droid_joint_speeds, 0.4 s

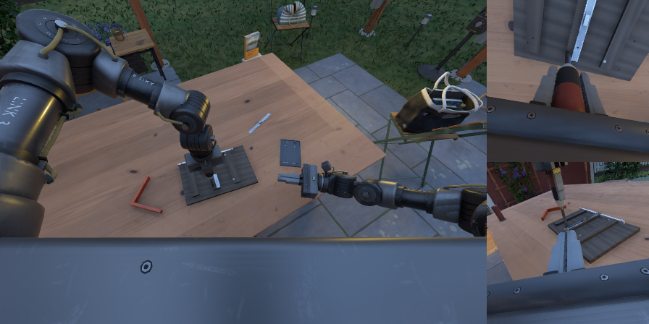R joints 36 52 -90 98 7 34 -140, 402 -137 142, 17 98 -9, 98 -17 0, 2. L joints 93 12 -125 112 -57 -9 26, 423 124 145, 0 1 -100, 34 -94 -1, 32. Torso joints 832. Base. Head 0 60. Camera 116 0 751, 50 0 -87, 0 -100 0

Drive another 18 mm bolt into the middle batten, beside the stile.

[0.00, 0.00, 0.00, 0.00, 0.00, 0.00, 0.00, 1.00, 0.00, 0.00, 0.00, -0.01, 0.00, 0.00, 0.00, 0.91, 0.000, 0.000, 0.000, 0.000, 0.00, 0.00]
